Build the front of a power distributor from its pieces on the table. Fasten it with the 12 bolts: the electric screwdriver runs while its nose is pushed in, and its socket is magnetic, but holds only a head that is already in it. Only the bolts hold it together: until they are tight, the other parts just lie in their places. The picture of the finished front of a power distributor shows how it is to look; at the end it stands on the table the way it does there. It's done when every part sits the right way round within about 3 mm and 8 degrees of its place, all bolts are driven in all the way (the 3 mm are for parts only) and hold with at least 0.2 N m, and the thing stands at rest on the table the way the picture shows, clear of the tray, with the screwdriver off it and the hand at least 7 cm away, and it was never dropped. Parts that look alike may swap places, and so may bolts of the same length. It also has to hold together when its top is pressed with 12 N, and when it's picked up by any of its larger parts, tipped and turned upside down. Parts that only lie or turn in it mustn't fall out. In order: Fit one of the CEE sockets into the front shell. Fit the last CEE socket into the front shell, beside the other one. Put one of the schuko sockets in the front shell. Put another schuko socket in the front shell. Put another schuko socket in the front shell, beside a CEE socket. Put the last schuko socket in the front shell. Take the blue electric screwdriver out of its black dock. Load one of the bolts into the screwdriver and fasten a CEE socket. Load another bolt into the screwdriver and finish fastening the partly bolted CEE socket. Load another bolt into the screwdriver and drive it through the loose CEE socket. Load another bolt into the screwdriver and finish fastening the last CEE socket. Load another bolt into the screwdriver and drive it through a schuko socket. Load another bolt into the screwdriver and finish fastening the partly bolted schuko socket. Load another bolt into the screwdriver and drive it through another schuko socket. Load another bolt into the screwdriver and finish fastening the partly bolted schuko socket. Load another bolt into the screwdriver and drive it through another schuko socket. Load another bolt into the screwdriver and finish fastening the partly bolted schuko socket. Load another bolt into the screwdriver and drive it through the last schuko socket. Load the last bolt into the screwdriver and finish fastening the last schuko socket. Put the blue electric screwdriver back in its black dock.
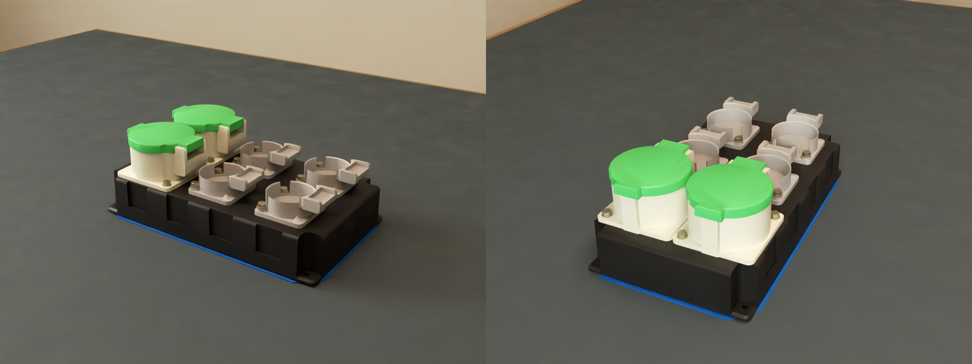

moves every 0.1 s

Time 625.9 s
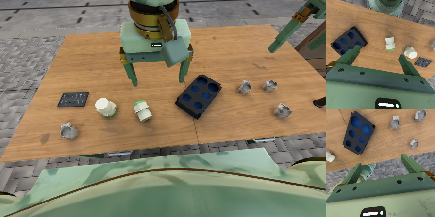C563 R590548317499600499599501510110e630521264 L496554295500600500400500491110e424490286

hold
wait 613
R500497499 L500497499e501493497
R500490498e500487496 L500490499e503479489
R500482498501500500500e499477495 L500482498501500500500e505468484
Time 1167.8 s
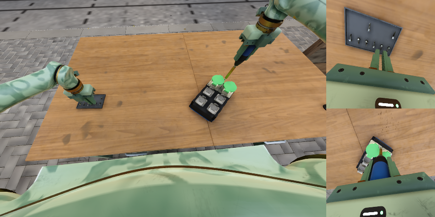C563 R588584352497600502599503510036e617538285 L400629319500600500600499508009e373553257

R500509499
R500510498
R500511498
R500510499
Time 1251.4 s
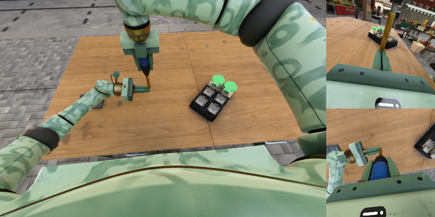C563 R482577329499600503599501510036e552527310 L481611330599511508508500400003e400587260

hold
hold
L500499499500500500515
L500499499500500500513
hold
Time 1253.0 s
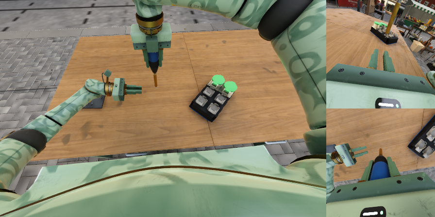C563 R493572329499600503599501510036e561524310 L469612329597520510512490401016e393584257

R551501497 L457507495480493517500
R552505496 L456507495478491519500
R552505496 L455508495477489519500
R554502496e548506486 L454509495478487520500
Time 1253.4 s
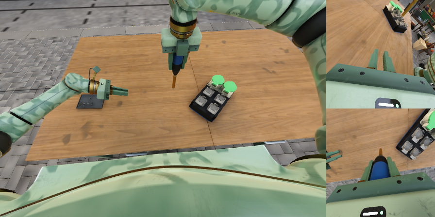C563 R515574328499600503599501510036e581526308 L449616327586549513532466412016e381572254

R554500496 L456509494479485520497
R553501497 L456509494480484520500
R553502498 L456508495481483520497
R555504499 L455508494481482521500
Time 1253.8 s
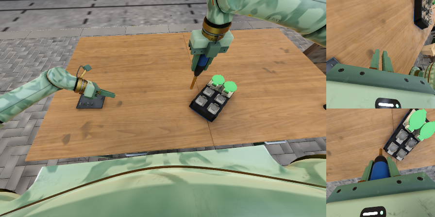C563 R537575327499600502599501510036e601528299 L431619324565575513562457435010e373561251

R556505499 L454506494482481521500
R554504497 L455506494483480521500
R553503496499501500500 L455506495484480521500
R553503498 L454506495486479521500
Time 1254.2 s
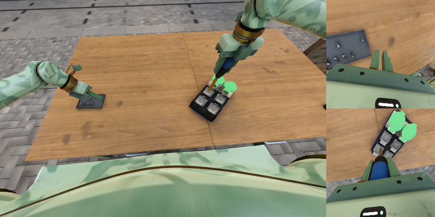C563 R556577326498600502599502510036e617531286 L414621322540591509586466462010e370553251

R554503499 L453506495488478521500
R554504498500500499500 L453508495490478521500
R549506497 L459510495492480519500
R539511497 L468512496495484515500
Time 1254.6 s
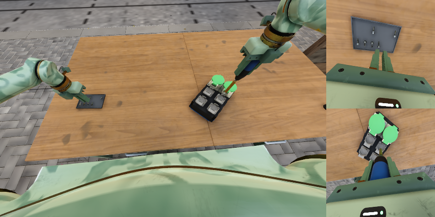C563 R580580325498600502600502510036e627533272 L393624319508600502600492499010e370550252

R527513498 L478513497497490511500
R514512499 L488512498498495506500
R505508500 L495508499
R501503500
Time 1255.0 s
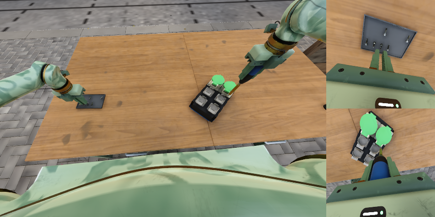C563 R586585325499600502600501510036e630534267 L389629319501600500600499506010e371552254

R500500499
hold
hold
L500500500
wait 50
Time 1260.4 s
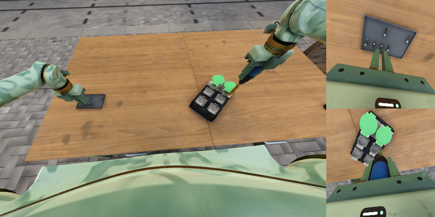C563 R586585325499600502600501510036e630534267 L389629319501600500600499506010e371552254

R499501499
R499505499
R499508499
R499508500
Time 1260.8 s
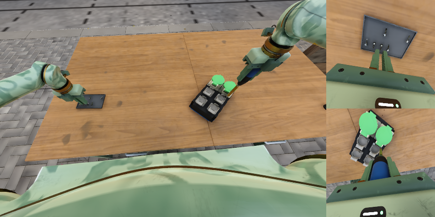C563 R585588325499600502600501510036e630535267 L389629319501600500600499506010e371552254

R498507499
R499505499
R499503499
R500503499
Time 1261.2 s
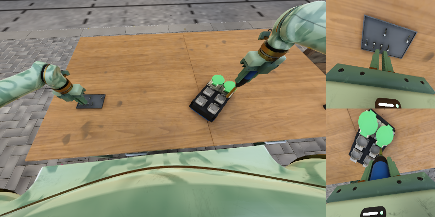C563 R585590325499600502600501509036e630536267 L389629319501600500600499506010e371552254

R500503499
R500503500
hold
R499500499
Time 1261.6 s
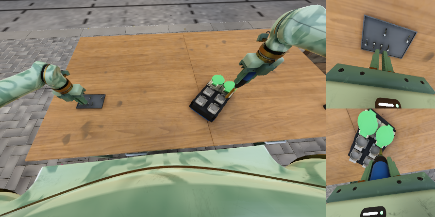C563 R585592325499600502600501510036e630536267 L389629319501600500600499506010e371552254

hold
hold
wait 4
R500498500500500501500
hold
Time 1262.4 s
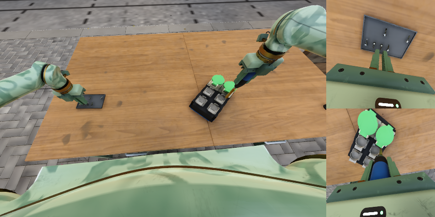C563 R585592325499600502600501510036e630536267 L389629319501600500600499506010e371552254

hold
hold
hold
hold
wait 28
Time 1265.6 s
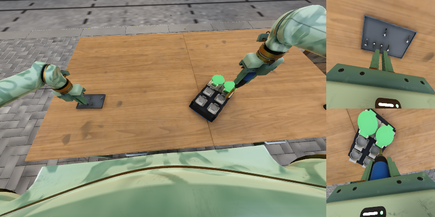C563 R585592325498600502600501509036e630536267 L389629319501600500600499506010e371552254

hold
hold
hold
hold
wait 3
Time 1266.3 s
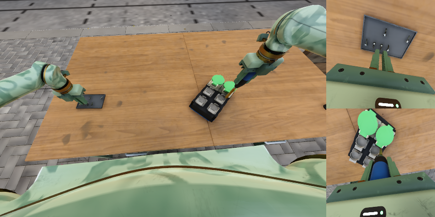C563 R585592325498600502600501509036e630536267 L389629319501600500600499506010e371552254

hold
hold
hold
hold
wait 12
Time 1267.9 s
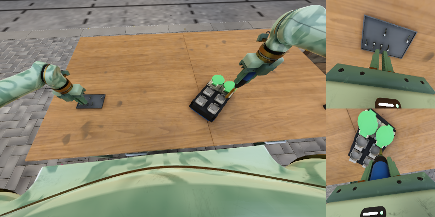C563 R585592325498600502600501509036e630536267 L389629319501600500600499506010e371552254

hold
hold
hold
hold
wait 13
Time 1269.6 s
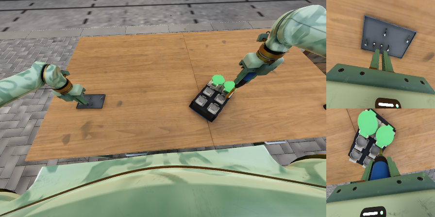C563 R585592325498600502600501509036e630536267 L389629319501600500600499506010e371552254

R500501499
R500503499
R500504499
R500505499
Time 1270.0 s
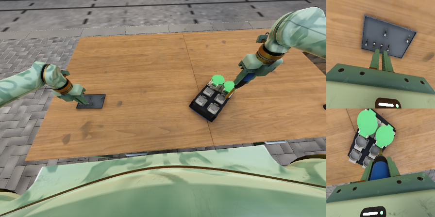C563 R585593325499600502600501509036e630537267 L389629319501600500600499506010e371552254

R500505499
hold
hold
hold
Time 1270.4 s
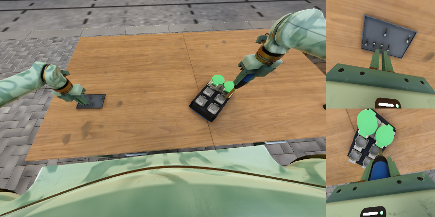C563 R585593325499600502600501509036e630537267 L389629319501600500600499506010e371552254

Re500506500
R500504500
R500505500
hold
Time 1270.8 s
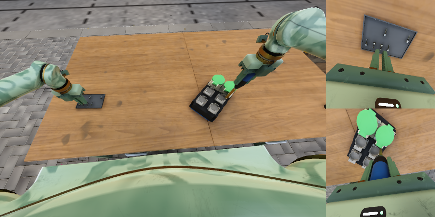C563 R585593325499600501600501510036e630537267 L389628319501600500600499506010e371551254

hold
R500504499
hold
R500504499
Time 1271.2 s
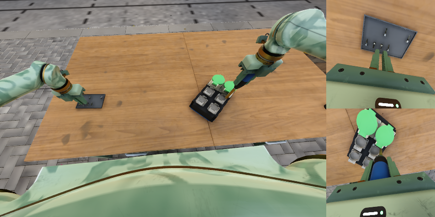C563 R585593325499600502600501510036e630537267 L389628319501600500600499506010e371551254

R500504499
hold
R500505500
hold
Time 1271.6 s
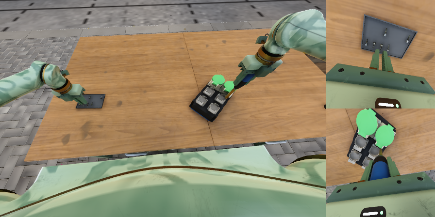C563 R585594325499600502600501510036e630538267 L389628319501600500600499506010e371551254

hold
hold
R500504499
hold
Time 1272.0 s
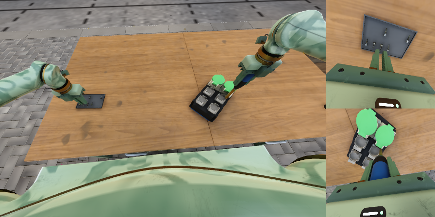C563 R585594325499600502600501509036e630538267 L389628319501600500600499506010e371551254

R500505499
hold
hold
hold
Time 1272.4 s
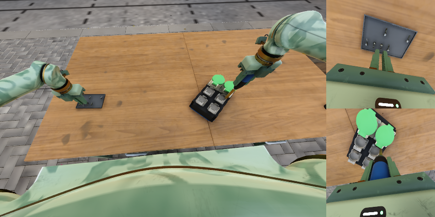C563 R585594325499600502600501509036e630538267 L389628319501600500600499506010e371551254

hold
hold
R500504500 L500500500
L500504500500499500500
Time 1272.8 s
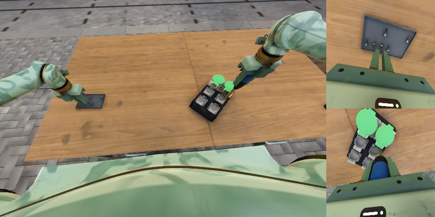C563 R585594325499600502600501509036e630538267 L389628319501600500600499506010e371551254

R500504499 L501508500500498500500
R500505499 L501513500500497500500
L501514500500497501500
L501512500
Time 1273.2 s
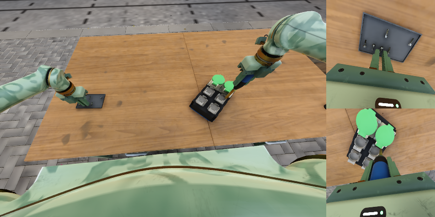C563 R585594325499600502600501509036e630538267 L389633319500600500600500510010e372554254

L501508500500499500500
L500506500
L500505500
hold
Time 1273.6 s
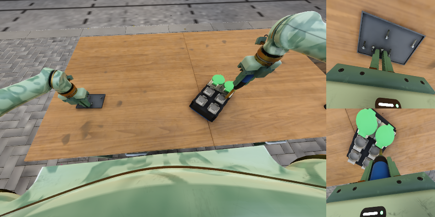C563 R585594325499600502600501509036e630538267 L389636319500600500599500510010e372555255

hold
L501501500500500500490
hold
hold
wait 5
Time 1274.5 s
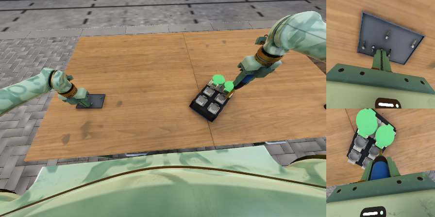C563 R585594325499600502600501509036e630538267 L389636319500600500599500510003e372555255

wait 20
R500504500
R500499499 L501498500
R499492499 L501493501500501500500
R495479499 L505484501500503498500
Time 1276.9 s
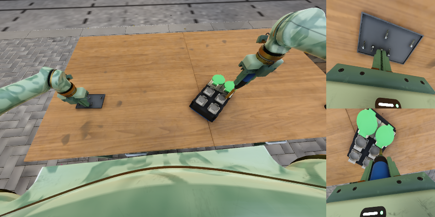C563 R585593325499600502600501509036e630537266 L389635319500600500600500510003e372555254

R489467499 L510478500501505495500
R477464499 L519478500503509491500
R468471500 L528482502504514487500e498493496
R459482502 L537487504506517484500
